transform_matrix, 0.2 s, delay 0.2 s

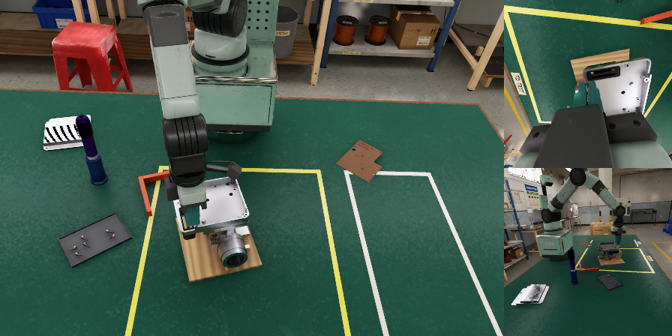R 516 -71 162, 1 0 -100, -96 -27 -1, 7. Camera 1090 14 869, -72 4 -70, 1 100 5
matrix: 0.271 -0.963 0.006 0.516 -0.963 -0.271 0.005 -0.071 -0.003 -0.007 -1.000 0.162; gripper: 0.007

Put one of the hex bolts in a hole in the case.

matrix: 0.271 -0.963 0.006 0.516 -0.963 -0.271 0.005 -0.071 -0.003 -0.007 -1.000 0.169; gripper: 0.005
